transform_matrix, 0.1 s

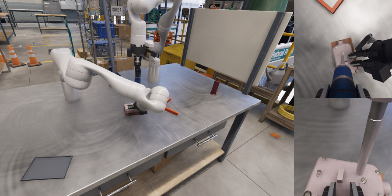R 419 -35 61, -79 10 -61, 12 99 1, 19. L 384 -9 258, 0 0 -100, 87 -50 0, 33. Camera 1053 -380 554, -71 47 -52, 52 85 6
right matrix: -0.605 0.124 -0.787 0.419 0.071 0.992 0.103 -0.035 0.793 0.007 -0.609 0.061; gripper: 0.019
left matrix: 0.497 0.868 0.004 0.384 0.868 -0.497 0.000 -0.009 0.002 0.003 -1.000 0.258; gripper: 0.033

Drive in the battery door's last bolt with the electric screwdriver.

right matrix: -0.610 0.127 -0.782 0.418 0.077 0.992 0.101 -0.036 0.789 0.001 -0.615 0.052
left matrix: 0.498 0.867 0.006 0.372 0.867 -0.498 0.002 -0.036 0.004 0.004 -1.000 0.266; gripper: 0.020
